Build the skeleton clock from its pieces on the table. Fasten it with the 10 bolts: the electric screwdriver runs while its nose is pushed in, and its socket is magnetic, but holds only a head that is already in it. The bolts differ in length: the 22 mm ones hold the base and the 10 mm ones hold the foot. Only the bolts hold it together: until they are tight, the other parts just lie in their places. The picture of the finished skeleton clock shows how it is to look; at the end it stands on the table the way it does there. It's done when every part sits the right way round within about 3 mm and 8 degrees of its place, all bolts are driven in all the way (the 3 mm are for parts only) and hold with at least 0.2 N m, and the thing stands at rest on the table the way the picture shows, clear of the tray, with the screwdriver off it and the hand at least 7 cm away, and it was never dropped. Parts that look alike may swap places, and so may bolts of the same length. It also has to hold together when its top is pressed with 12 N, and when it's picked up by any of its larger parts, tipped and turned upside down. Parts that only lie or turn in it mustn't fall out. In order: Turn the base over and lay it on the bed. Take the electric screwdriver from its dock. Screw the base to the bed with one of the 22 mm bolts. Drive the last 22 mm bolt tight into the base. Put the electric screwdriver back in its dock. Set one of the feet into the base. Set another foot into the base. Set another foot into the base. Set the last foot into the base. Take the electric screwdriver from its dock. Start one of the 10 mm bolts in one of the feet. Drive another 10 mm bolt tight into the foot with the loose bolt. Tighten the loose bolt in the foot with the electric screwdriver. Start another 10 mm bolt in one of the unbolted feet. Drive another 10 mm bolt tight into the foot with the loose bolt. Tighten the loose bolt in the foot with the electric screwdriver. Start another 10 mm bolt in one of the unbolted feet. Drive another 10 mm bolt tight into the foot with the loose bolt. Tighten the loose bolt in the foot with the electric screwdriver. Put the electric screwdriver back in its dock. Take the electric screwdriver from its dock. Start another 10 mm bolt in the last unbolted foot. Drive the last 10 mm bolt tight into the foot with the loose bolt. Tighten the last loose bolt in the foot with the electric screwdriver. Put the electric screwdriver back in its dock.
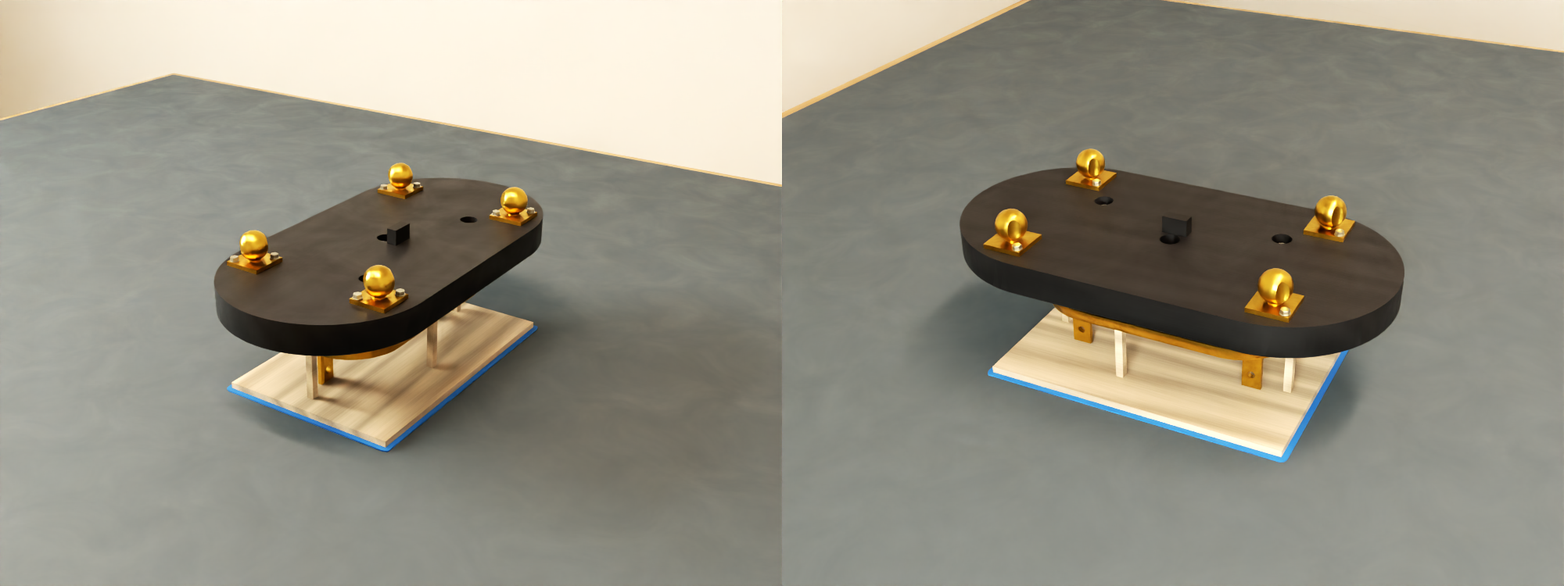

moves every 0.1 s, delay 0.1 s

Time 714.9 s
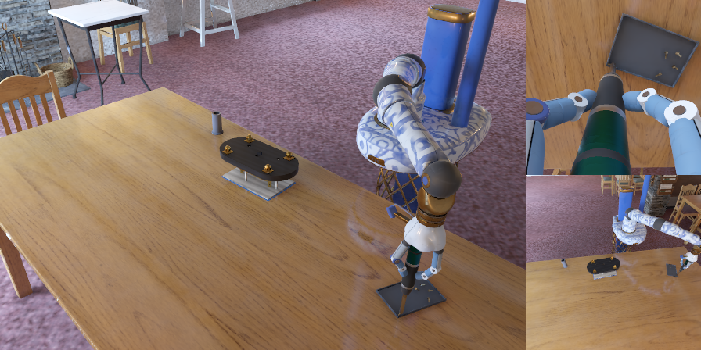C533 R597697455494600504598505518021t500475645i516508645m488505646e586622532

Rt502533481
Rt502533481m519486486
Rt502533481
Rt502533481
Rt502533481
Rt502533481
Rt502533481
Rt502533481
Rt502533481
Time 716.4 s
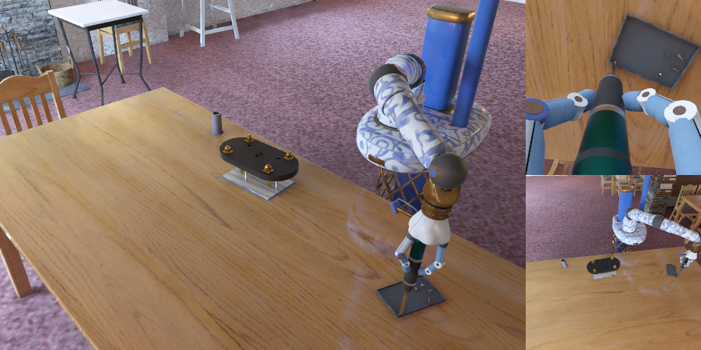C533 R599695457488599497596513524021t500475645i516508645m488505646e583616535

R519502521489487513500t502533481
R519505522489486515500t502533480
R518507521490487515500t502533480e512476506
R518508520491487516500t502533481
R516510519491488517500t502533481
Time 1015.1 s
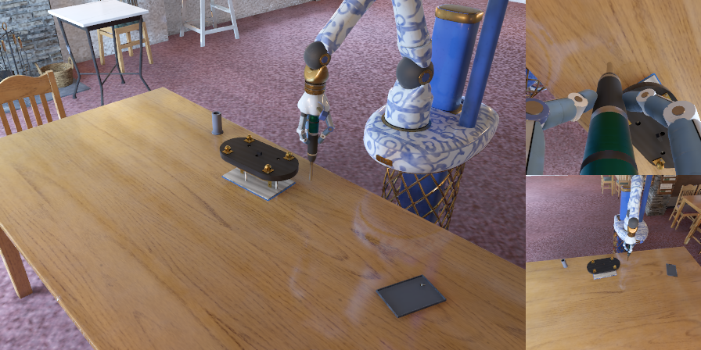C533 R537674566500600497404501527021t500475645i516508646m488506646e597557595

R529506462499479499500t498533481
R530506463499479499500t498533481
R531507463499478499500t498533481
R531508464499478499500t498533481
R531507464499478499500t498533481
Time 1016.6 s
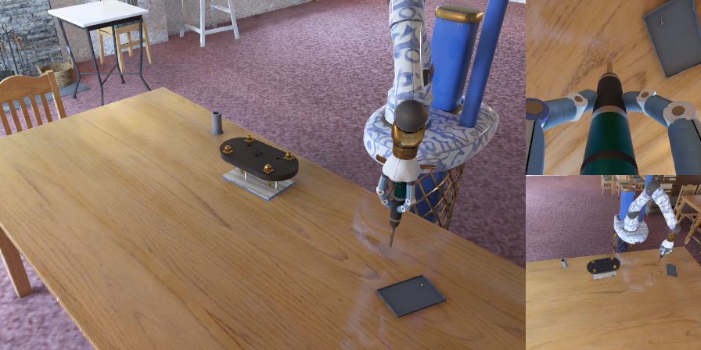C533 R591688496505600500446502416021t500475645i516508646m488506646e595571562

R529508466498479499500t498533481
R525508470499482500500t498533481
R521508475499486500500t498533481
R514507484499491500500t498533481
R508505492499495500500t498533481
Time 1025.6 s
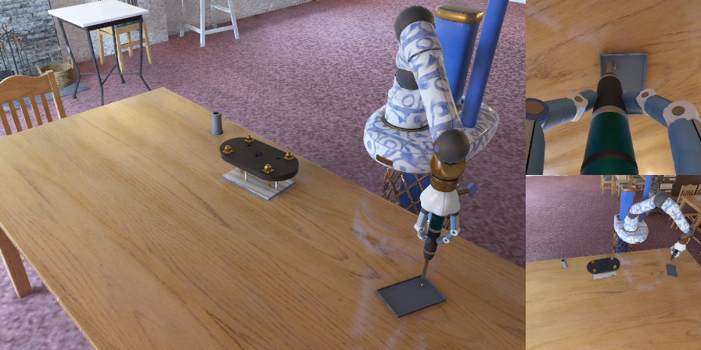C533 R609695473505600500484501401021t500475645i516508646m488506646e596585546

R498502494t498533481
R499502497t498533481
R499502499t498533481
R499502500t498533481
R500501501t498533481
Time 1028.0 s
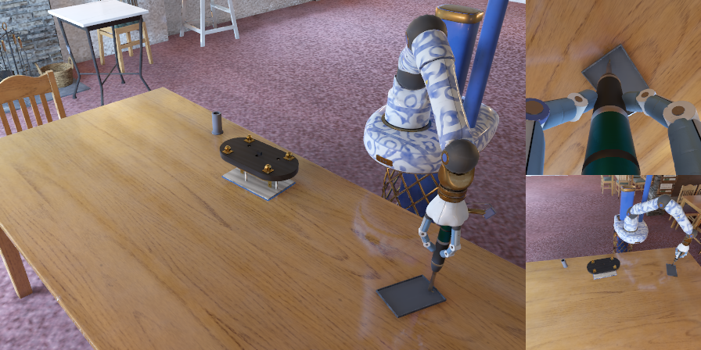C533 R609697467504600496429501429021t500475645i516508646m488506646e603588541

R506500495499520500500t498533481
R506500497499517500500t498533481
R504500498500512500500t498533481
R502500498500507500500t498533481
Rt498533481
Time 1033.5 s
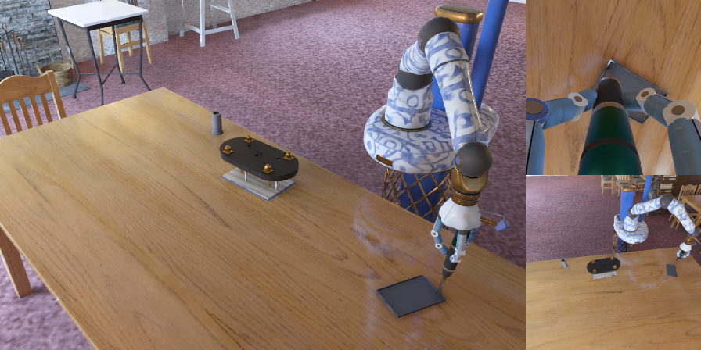C533 R613697465504600493408501460021t500475645i516507646m489506645e611589539

Rt498534480
Rt498534480
Rt498534480
Rt498534480
Rt498534480
Rt498534480i472480478
Rt498534480
Rt498534480
Rt498534480
Rt498534480m527476475
Rt498534480
Rt498534480
Rt498534480i472480477
Rt498534480
Rt498534480
Rt498534480
Rt498534480
Rt498534480
Rt499534480
Rt499534480
Rt499534480
Rt499534480
Rt499534480
Rt499534480
Rt499534480
Rt499534480
Rt499534480
Rt499534480
Rt499534480
R499501501499500499500t499534480
R498500502498499497500t499534480
R497500502497499496500t499534480
R497500502497499496500t499534480
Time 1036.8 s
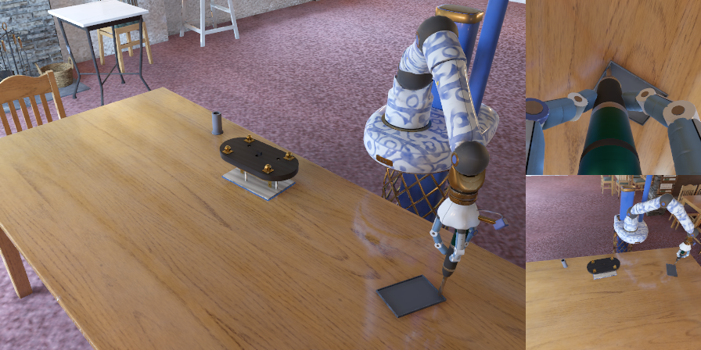C533 R613697465506599491409502460021t500475645i516507646m488506645e609588539

R499500500498500497500t499534480
R500500498499500498500t499534479
R502500498t499534480i471480477
Rt499534480
R501500499t499534480
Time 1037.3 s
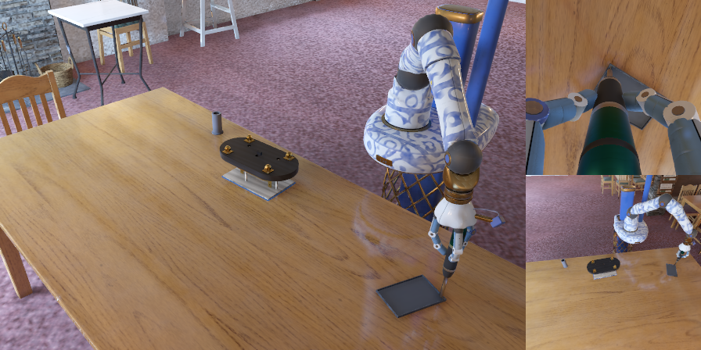C533 R613697465510599489409504459021t500475645i516508646m488506645e607588540

Rt499534480m527477476
Rt499534479i473478476
Rt499534479
Rt498534479m528478476
Rt498534479
Rt498534479
Rt498534479i473477476
Rt498534479
Rt498534479m528479476
Rt498534480m528479477
Rt498534480
Rt498534480
Rt498534480
Rt498534480
Rt498534480i473476476
Rt498534479
Rt498534479m528480477
Rt498534479
Rt498534479i473476475
Rt498534479
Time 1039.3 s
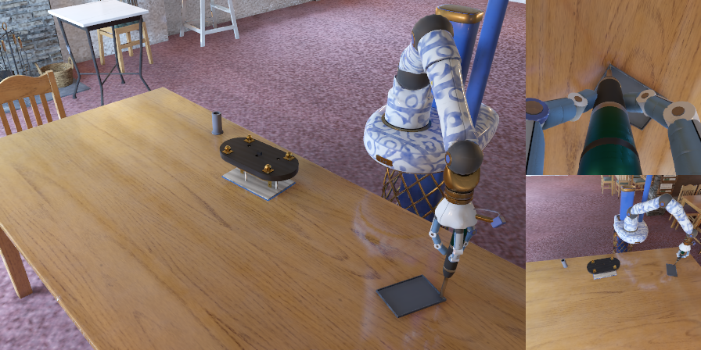C533 R613697465510599489409504459021t500475645i515508646m488505645e607588540

Rt498534479
Rt498534479
Rt498534479
Rt498534479i473475475m528480478
Rt498534479
Rt498534479
Rt498534479
Rt498534479
Rt498534479
Rt498534479m528481478
R500500500499500499500t498534479
R499497501499501499500t498534479
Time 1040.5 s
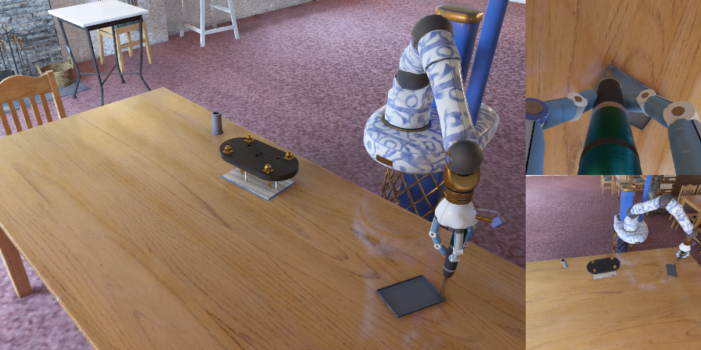C533 R613697465510599489409504459021t500475645i515508646m488505645e607588540

R497494503498504498500t498534479
R493493507496509494500t498534479i473475474
R488494512494515491500t498534479
R482498517493521487500t498534479
R480503521492525483500t498534479
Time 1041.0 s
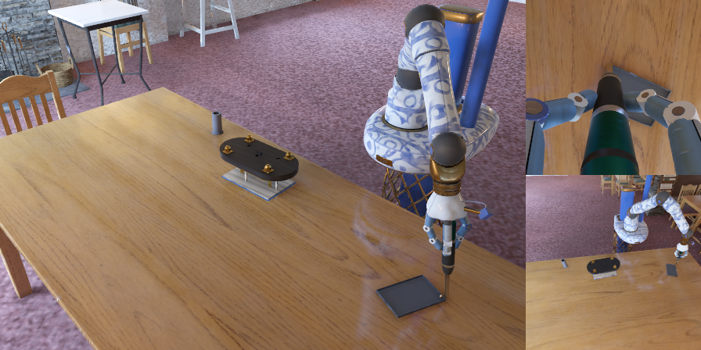C533 R609695469517596479404512475021t500475645i515508646m488505646e603583545

R478507522492527479500t498534479i473474474
R477509522494527477500t498534479
R477512522495526476500t498534479
R480515522496525475500t498534479
R481516521497524473500t498534479
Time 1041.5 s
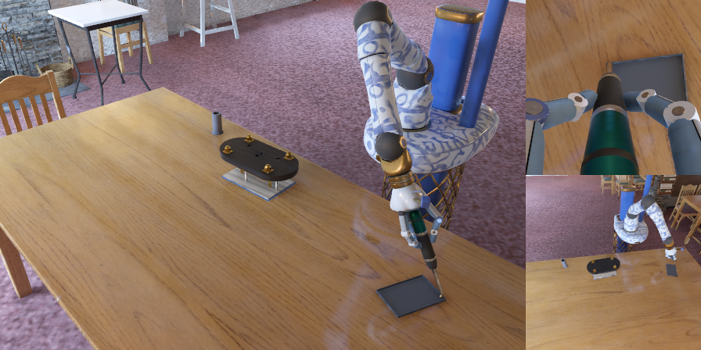C533 R598703483536581454415549520021t500475645i515508646m488505646e575585561

R482518519498523472500t498534479
R483520518499521471500t498534479
R486522518500520469500t498534480
R488523517500518468500t498534480e468579554
R490523515501515469500t498534480
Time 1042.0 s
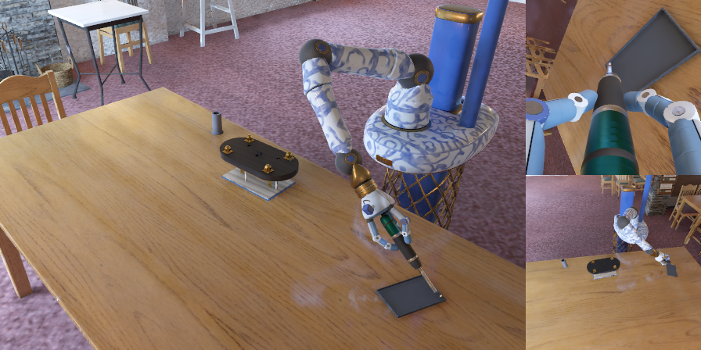C533 R592715494551557435467582546021t500475645i516508646m488505646e543617587

R492522512501512474500t498534480
R495520508501508481500t498533480i473473474
R497514505501505488500t498533480m527481478
R499508503501502494500t498533480
R500503502500501498500t498534480
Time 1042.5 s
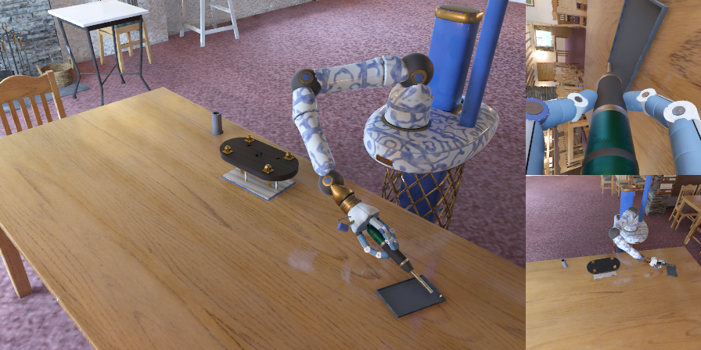C533 R592725499557537427507587550021t500475645i516508646m488505646e538645603

Rt498534480
Rt498534480
Rt498533480
Rt498533479
Rt498533479i472473473m527482478
Rt498533480
Rt498533480
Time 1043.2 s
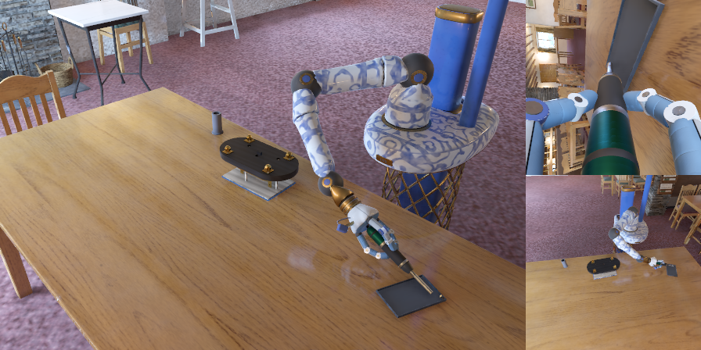C533 R592726499557537426508587549021t500475645i516508646m489506646e539646604

Rt498533480m527481478
Rt498533480
Rt498533480
Rt498533480
Rt498533480
Rt498533480
Rt498533480
Rt498533480
Rt498533480
Rt498533480
Rt498533480
Rt498533480
Rt498533480
Rt498533480
Rt498533480
Rt498533480
Rt498533480
Rt498533480
Rt498533480i472472472
Rt498533480
Rt498533480m526482479
Rt498533480i471473472
Rt498533480m526481479
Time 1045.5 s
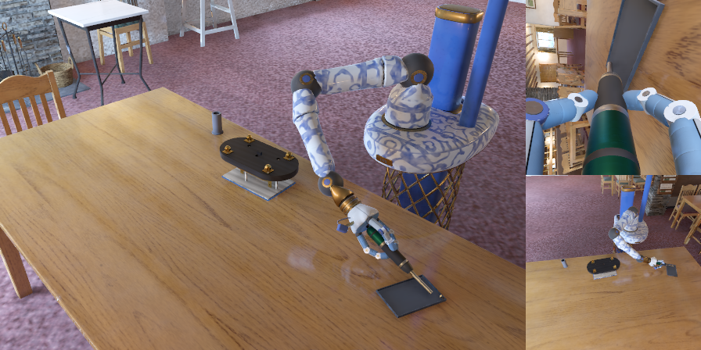C533 R592726499557537426508587549021t500475645i517508646m489506646e539646604

Rt498533480
Rt498533480
Rt498533480
Rt498533480
Rt498533480
Rt499533480
Rt499533481
Rt499533481
Rt499533480m525481479
Rt499533480
Rt499533480
Rt499533480i470473471
Rt499533480
Rt499533480
Rt499533480
Rt499533480
Rt499533480
Rt499533480
Rt499533480
Rt499533480
Rt499533480
Rt499533480
Rt499533480
Rt499533480
Rt499533481
Rt499533481
Rt499533481
Rt499533481i469473471
Rt499533481
Rt499533480
Rt499533480
Rt499533480
Rt499533480
Rt499533480
Rt499533480
Rt499533480i469473470
Rt499533480
Rt499533480
Rt499533480
Rt499533480m524480479
Rt499533481
Rt499533481
Rt499533481
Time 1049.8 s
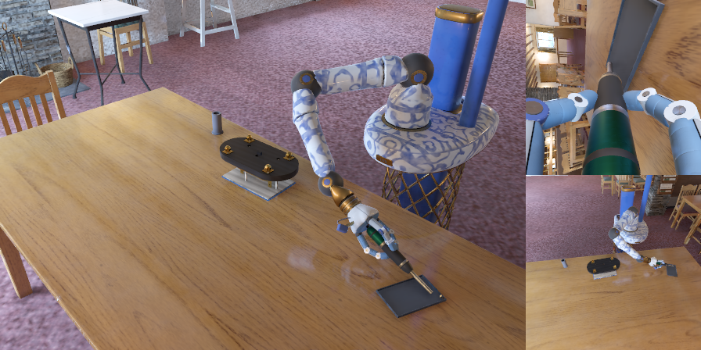C533 R592726499557537426508587549021t500475645i517508646m489505646e539646604

Rt499533481m525481480
Rt499533481
Rt499533481
Rt499533481
Rt499533481
Rt499533481
Rt499533481
Rt499533481
R500499500500499500500t499533481
R500498500t499533481
R500497499500498499500t499533481
R500495498501497499500t499533481
R500495497501497499500t499533481
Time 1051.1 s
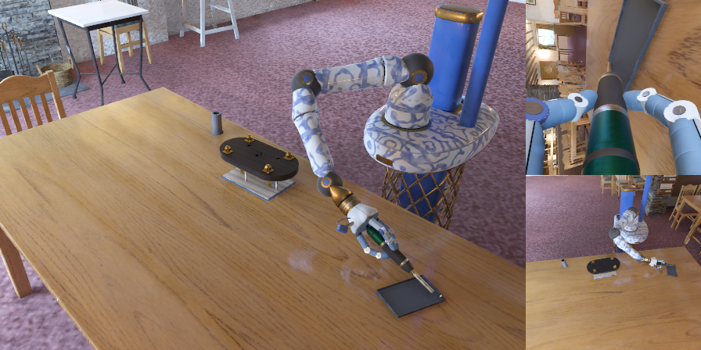C533 R592725499559537428508586550021t500475645i517508646m489506646e539645602

R501494497501496499500t499533481
R501495498501496499500t499533481
R501496498501497499500t499533481
Rt499533481
R500498499500499500500t499533481i468473469
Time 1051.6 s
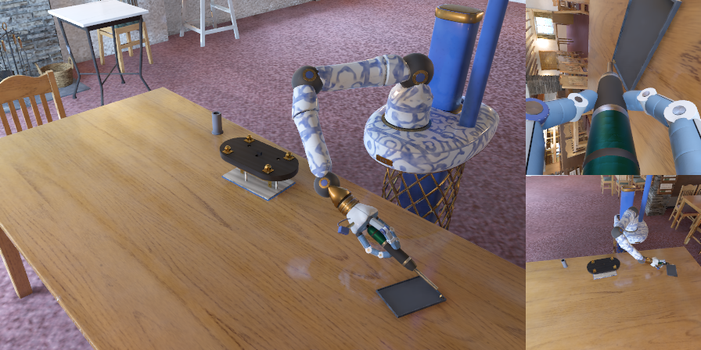C533 R592723498564537433506585552021t500475645i517508646m489506646e539640596

Rt499533481
Rt499533481
Rt499533481
Rt499533481
Rt499533481
Rt499533481
Rt499533481
Rt499533481
Rt499533481
Rt499533481
Rt499533481
Rt499533481
Rt499533481
Rt499533481
Rt499533481
Rt499533481
Rt499533481m524481480
Rt499533481
Rt499533481
R500500501t499533481
R501503501t499533481i468473468
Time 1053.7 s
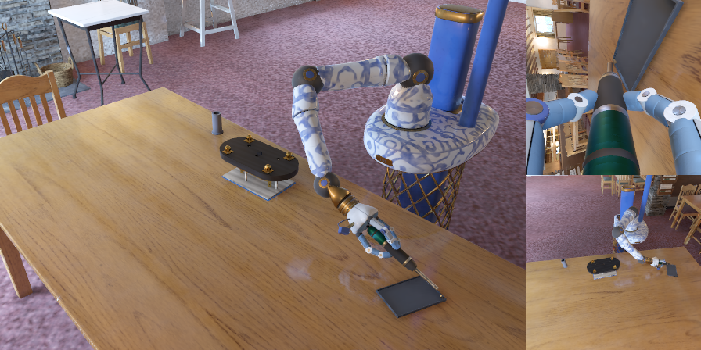C533 R592723498564537433505585553021t500475645i516508646m489505646e539640596

R501505500t499533481
R501507499t499533481e500510500
R502507499t499533481
R504504498t499533481
R504501497t499533481
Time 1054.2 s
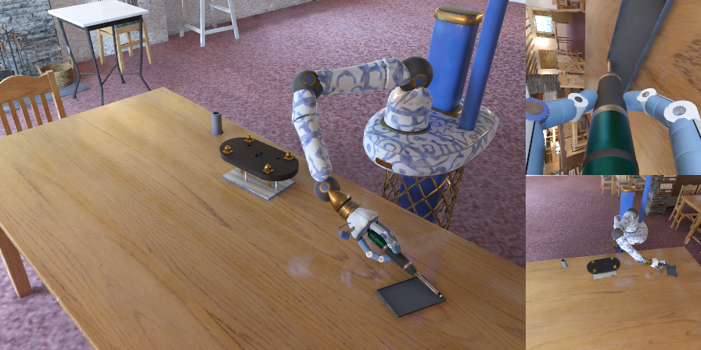C533 R593726497564537433505585553021t500475645i516508646m489505646e539643595

R503500497t499533481m525482480
R502499497t499533481
R502500497499499501500t499533481
R501500498495497504500t499533481
R500500499487494511500t499533481
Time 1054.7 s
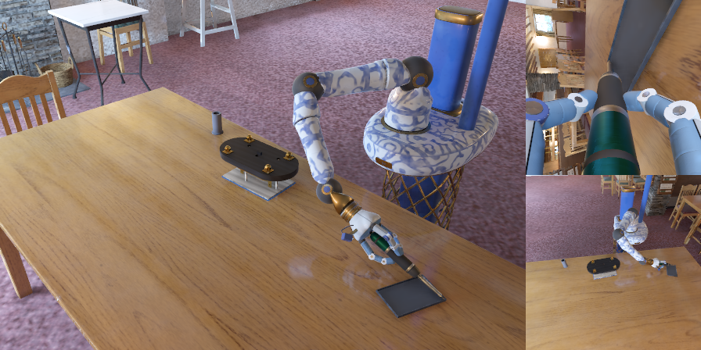C533 R594727496565537433504586551021t500475645i516508646m489505646e539644594

R499501498480490518500t499533481
R499501498476488521500t499532481
R500501498475487523500t499533481
R499501499474487523500t499533481
R499500498474487523500t499533481
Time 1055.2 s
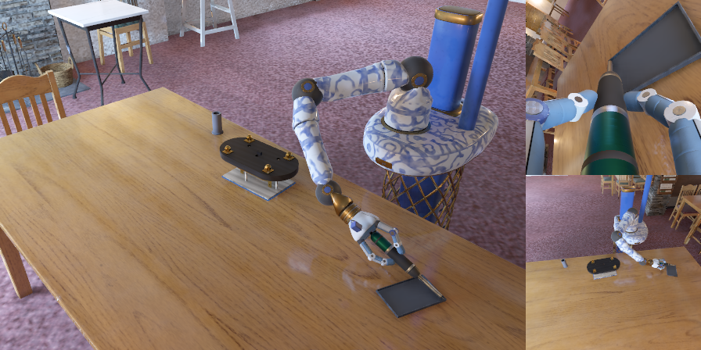C533 R592727492565534432463592511021t500475645i516508645m489505646e539651598

R499499498474487523500t499533481
R498499497475487523500t499532481e505516508
R498499497475487523500t499533481i469472469
R499499497476487521500t499533481
R499499498480490517500t499533481
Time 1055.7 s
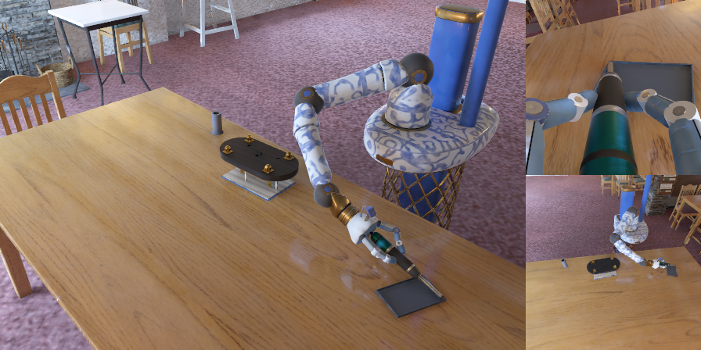C533 R589725488568531433431559458021t500475645i516508645m488505646e541659602

R500499498486493512500t499533481
R500499499493497506500t499533481m526483480
Rt499533481
Rt499533481
Rt499533481
Rt499533481
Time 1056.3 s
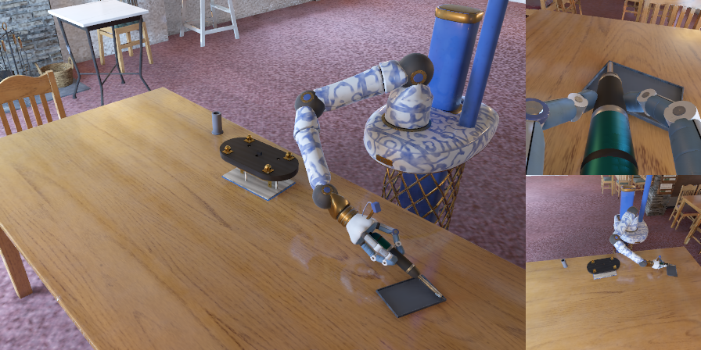C533 R588724487569530434428540443021t500475645i516508645m488505646e542663604

Rt499533481
Rt499533481
Rt499533481
R499499501t499533481
R497498502t499533481
R494497504t499533481i469471469
R492497505t499533481
R491498505t499533481
R491498503t499533481
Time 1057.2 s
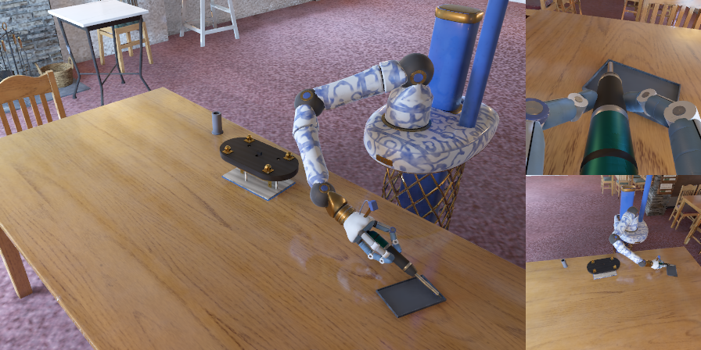C533 R586723488569530434428540443021t500475645i516508645m488505646e542662605

R494499501t499533481
Rt499533481m526484480
Rt499533481
Rt499533481
Rt499533481
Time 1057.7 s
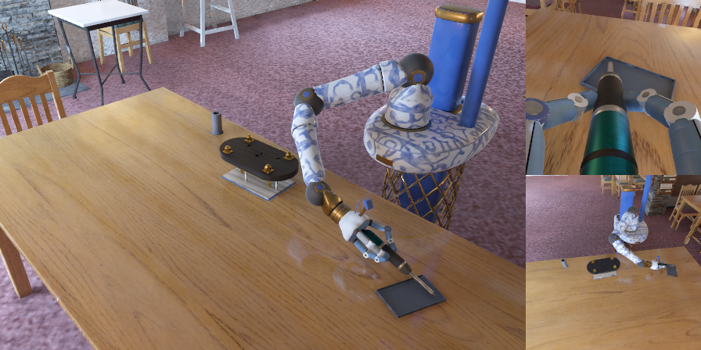C533 R584723489569530434428540443021t500475645i516508645m489505646e542662606

Rt499533481
Rt499533481
Rt499533481
Rt499533481
Rt499533481
Rt499533481
Rt499533481i470471468
Rt499533481
Rt499533481
Rt499533481
Rt499533481
Rt499533481
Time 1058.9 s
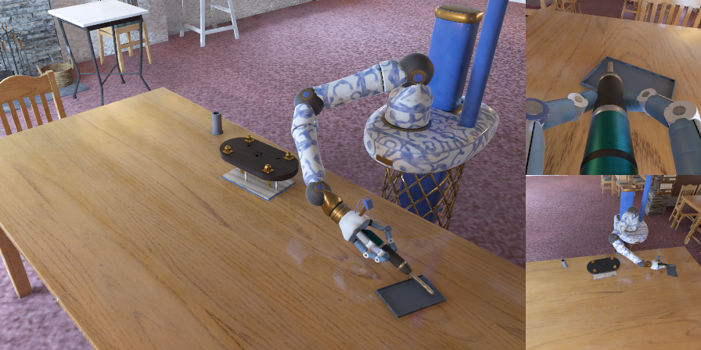C533 R584723489569530434428540443021t500475645i516508645m489505646e542662606

Rt499533481
Rt499533481
Rt499533481
Rt499533481
Rt499533481
Rt499533481
Rt499533481
Rt499533481
Rt499533481
Rt499533481
Rt499533481
Rt499533481
Rt499533481
Rt499533481
Rt499533481
Rt499533481
Rt499533481
Rt499533481
Rt499533481
Rt499533481
Rt499533481
Rt499533481
Rt499533481
Rt499533481i470470469
Rt499533481
Rt499533481
Rt499533481
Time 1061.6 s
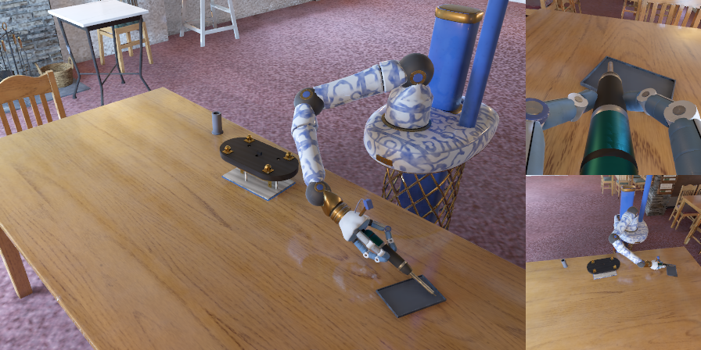C533 R584723489569530434428540443021t500475645i516508645m489505646e542662606

Rt499533481
Rt499533481
Rt499533481
Rt499533481
Rt499533481
Rt499533481
Rt499533481
Rt499533481
Rt499533481
Rt499533481
Rt499533481
Rt499533481
Rt499533481
Rt499533481
Rt499533481
Rt499533481
R499497501t499533481
R498494503
R495490508500499502500
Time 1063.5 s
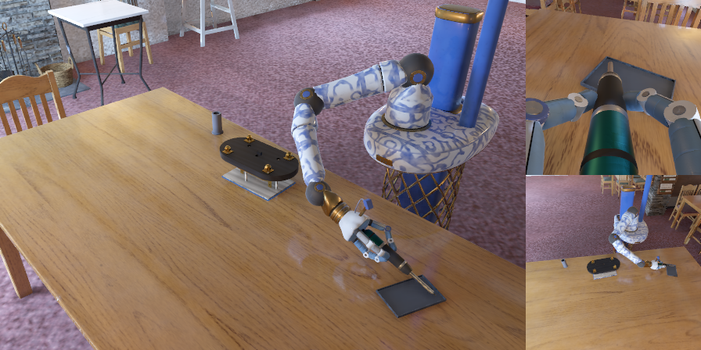C533 R584723489569530434428540443021t500475645i516508645m489505646e542661606

R491486514500498505500
R485483521500498507500
R480481528500497508500
R477481531500497509500
R476482531500496510500e500471527
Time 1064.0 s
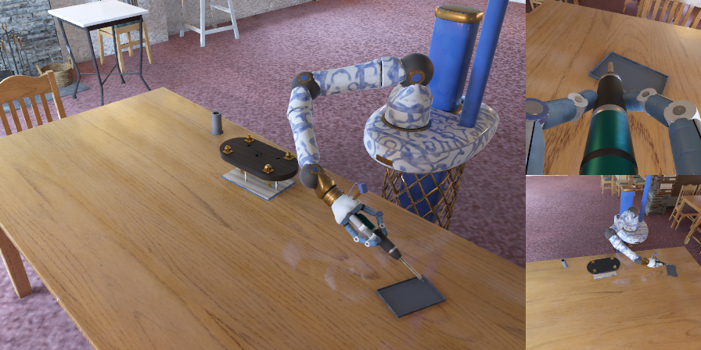C533 R577715499567538436426532441021t500475645i516508645m489505646e539649614

R477482531500496510500
R478482531500496509500
R478481531500495509500
R477481530500495509500
R477482530501495509500
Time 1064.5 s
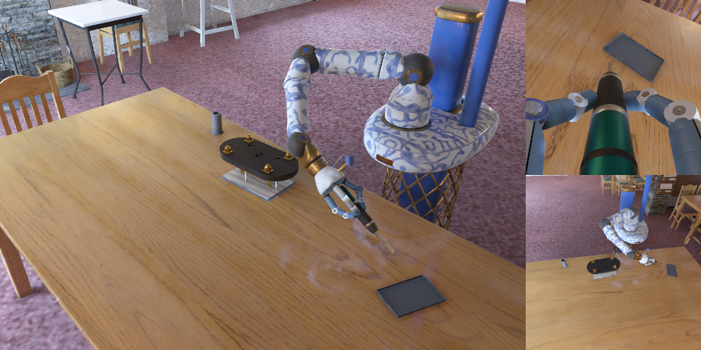C533 R564704516563550441425518436021t500475645i516508645m489505646e541632628

R477482530501495510500
R479482529501495510500
R479482530501495509500i469471468e512479519
R479481531501494509500
R479481530501494509500
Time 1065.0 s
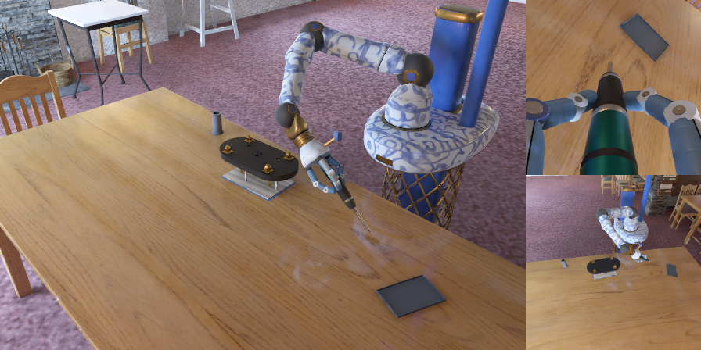C533 R553695533557563447429506430021t500475645i516507645m489505646e546617639

R479481528501494509500
R478482528501494508500
R478482529501494508500e512487513
R479483530501494509500
R479483529502494509500
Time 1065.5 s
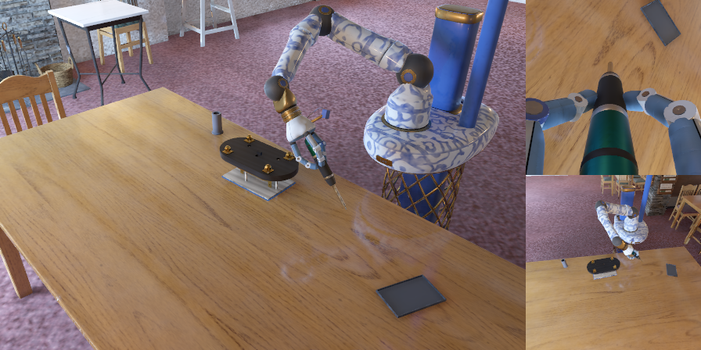C533 R542685550551573455437496423021t500475645i516507645m489505646e554607647

R479485528502494508500
R478485528502493508500
R479484528502493508500e509492507
R480485528502493508500
R479485529502493508500
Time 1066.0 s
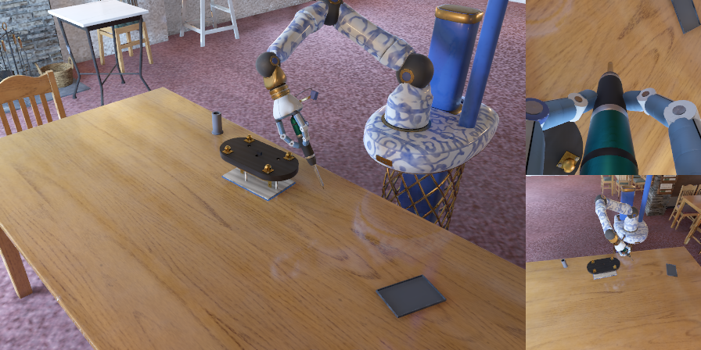C533 R531676566543582463448489415021t500475645i516507645m489505646e560600652

R479485530503493508500
R479486529503493508500
R479487529503493508500e506496506
R480487529503493507500
R481489529503493507500
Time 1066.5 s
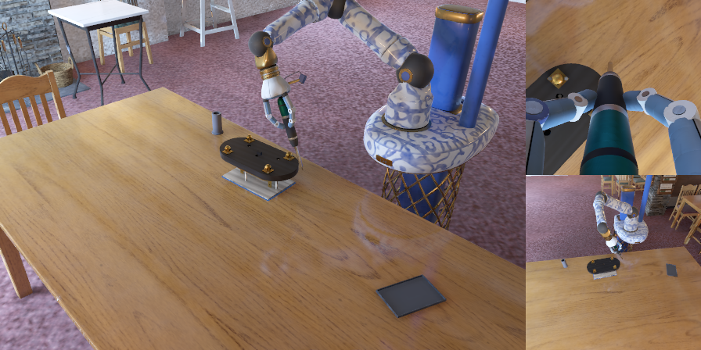C533 R521669582534590472462487409021t500475645i516507645m489505646e565596655

R481490528503493507500
R481491528503493507500
R480492528504492507500e503500502
R480492528504492507500
R481492528504493507500
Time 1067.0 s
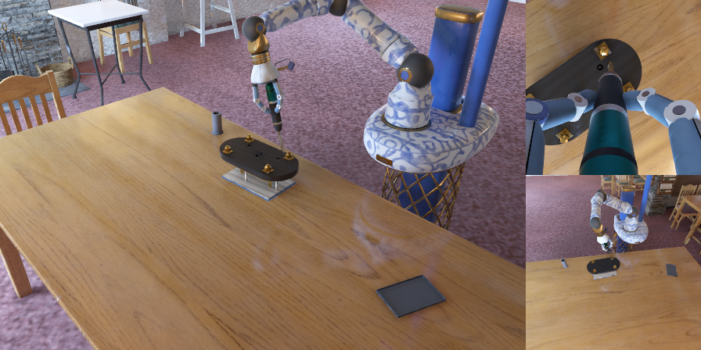C533 R511665598525595482477488404021t500475645i517507645m489505646e567595657

R482492529504493507500
R482493528504492507500
R482493527505492507500e501501502
R482493527505493506500
R483497526505493505500
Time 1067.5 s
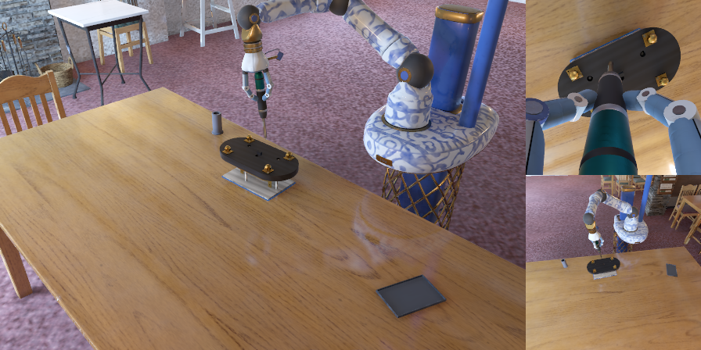C533 R501661615514599492492493401021t500475645i517507645m489505646e569595658

R483503523505493505500m524484481
R485508518504494505500
R489512513503496504500
R494512508
R497509504501499501500
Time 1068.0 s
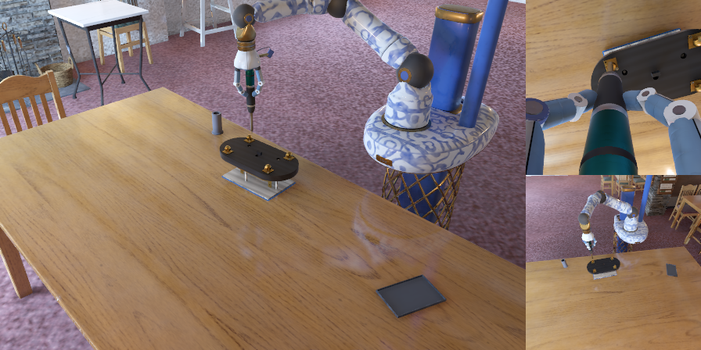C533 R494665627506600501504501400021t500475645i517507645m489505646e568597658

R499505501
hold
hold
R501498500
hold
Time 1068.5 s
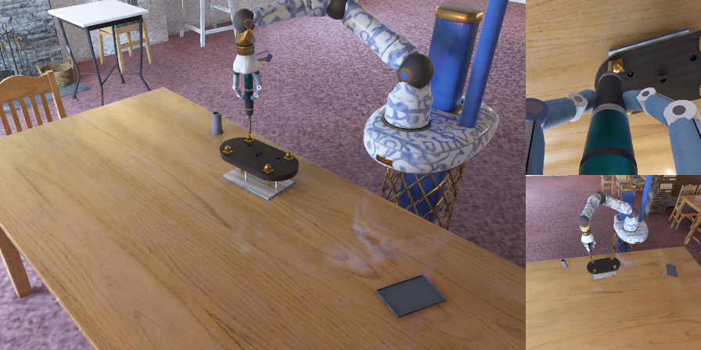C533 R493668628506600502505501400021t500475645i517507645m489505646e567598659

Ri468471468
hold
hold
hold
hold
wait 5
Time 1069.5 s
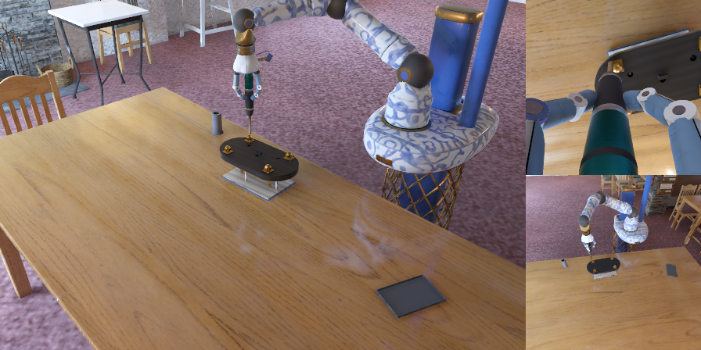C533 R493668628506600502505501400021t500475645i517507645m489505646e567598659

hold
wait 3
Rm524485481
hold
hold
hold
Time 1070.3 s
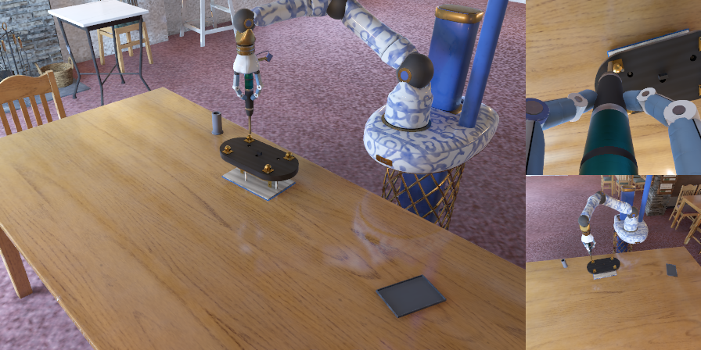C533 R493668628506600502505501400021t500475645i517507646m489505646e567598659

hold
hold
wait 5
R500499500
R499499499
R498500499m523485482
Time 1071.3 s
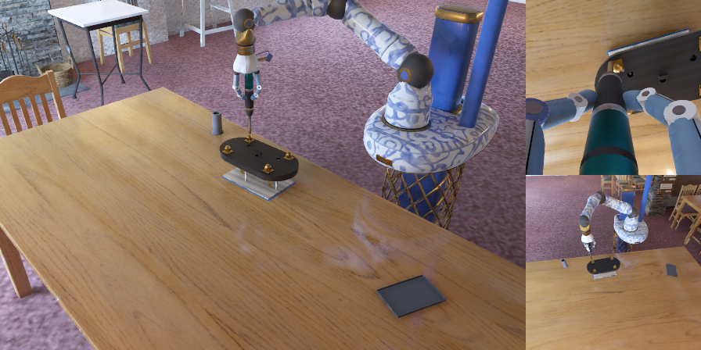C533 R493668628506600502505501400021t500475645i517507646m489505646e567598659

R498502499
R499503499e499505502
R500502499
R500502500
R500502500
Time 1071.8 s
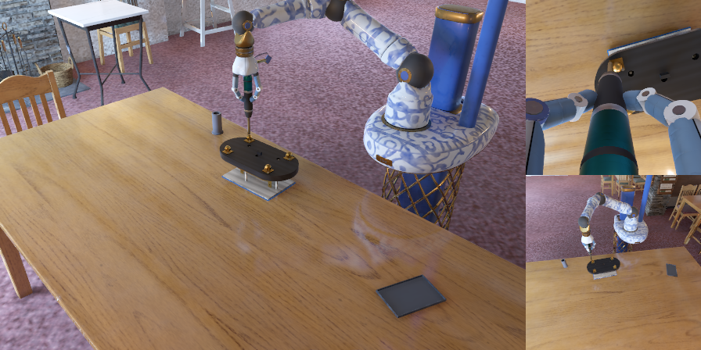C533 R492669627505600502505501400021t500475645i517507646m489505646e566600659

R500501500
R501501500
hold
R500501500
hold
hold
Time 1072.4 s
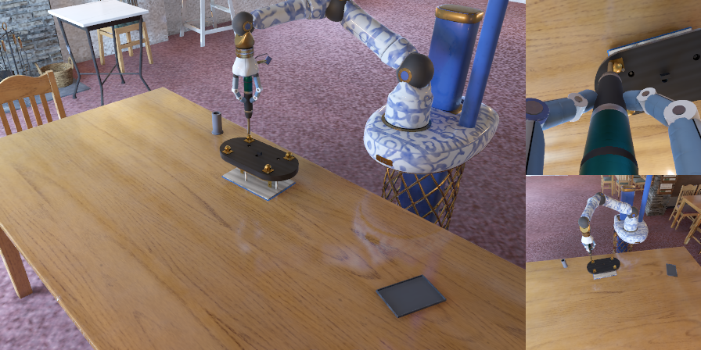C533 R492670627505600502505502400021t500475645i517507645m489505646e566600659

hold
Ri467472467
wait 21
Rm522485482
hold
R500500500m522485483
R500499500
R500498500
R501496500
hold
